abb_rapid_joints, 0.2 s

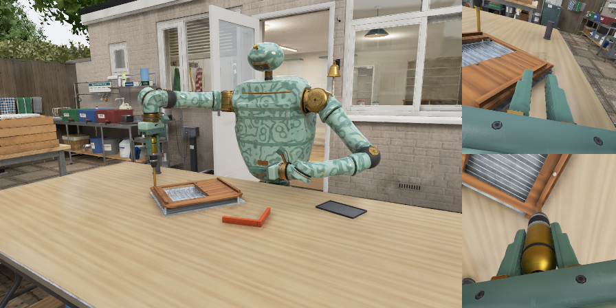R joints 106 40 -93 78 -122 111 83, 591 -263 953, 0 -1 -100, 98 18 0, 30. L joints 20 48 -36 113 144 -58 107, 376 84 874, 0 -100 -8, -100 0 0, 18. Torso joints 258. Base. Camera 1456 730 1182, -80 -56 -19, -57 82 -2
T_ROB_R: MoveAbsJ [106.0,39.7,-93.3,78.1,-122.4,110.7,82.5], vmax, fine, tool0;
T_ROB_R: g_MoveTo 30.2;
T_ROB_L: MoveAbsJ [19.8,48.4,-36.0,112.9,144.3,-57.9,106.8], vmax, fine, tool0;
T_ROB_L: g_MoveTo 17.7;
Set_torso [257.9];
Set_base [0.0,0.0,0.0];

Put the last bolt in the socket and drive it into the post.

T_ROB_R: MoveAbsJ [105.7,39.6,-93.5,78.0,-122.6,110.5,82.6], vmax, fine, tool0;
T_ROB_R: g_MoveTo 17.6;
T_ROB_L: MoveAbsJ [19.9,48.3,-36.1,112.8,144.2,-57.9,106.9], vmax, fine, tool0;
Set_base [-0.1,-0.2,0.0];
